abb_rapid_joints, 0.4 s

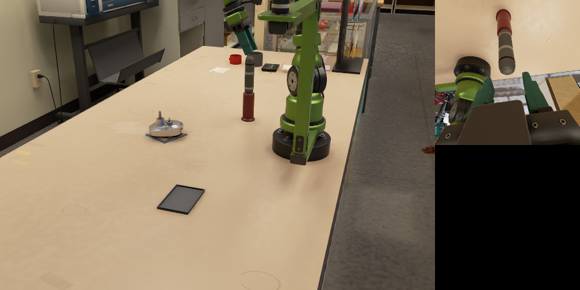R joints 53 7 23 102 -52 115 -68, 218 -188 248, -43 1 -90, 3 -100 -3, 50. Camera -180 1260 576, 30 -86 -41, -94 -33 0
MoveAbsJ [52.8,7.4,23.3,102.3,-52.4,115.2,-67.7], vmax, fine, tool0;
g_MoveTo 50.2;

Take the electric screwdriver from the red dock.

MoveAbsJ [52.9,6.7,22.9,104.4,-52.1,113.0,-64.0], vmax, fine, tool0;
